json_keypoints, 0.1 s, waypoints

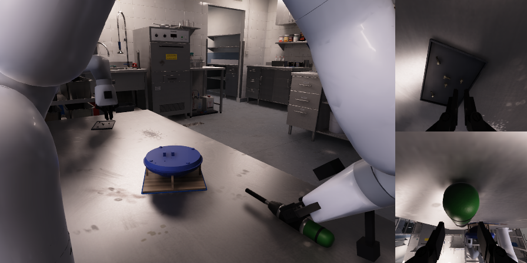R 511 -361 52, 0 71 -71, -100 0 0, 56. L 395 650 52, -1 -19 -98, 100 -1 -1, 10. Camera 101 -587 343, 54 79 -30, 83 -56 1
{"right": {"points": [510.9, -445.9, 136.7, 548.8, -361.2, 51.7, 472.8, -361.3, 51.6]}, "left": {"points": [396.3, 673.0, 169.6, 409.8, 650.2, 51.6, 379.9, 650.3, 52.0]}}

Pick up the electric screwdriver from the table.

{"right": {"points": [510.6, -446.1, 129.9, 548.7, -361.5, 44.9, 472.7, -361.5, 44.8]}, "left": {"points": [396.1, 673.2, 169.6, 409.6, 650.4, 51.6, 379.6, 650.5, 52.0]}}
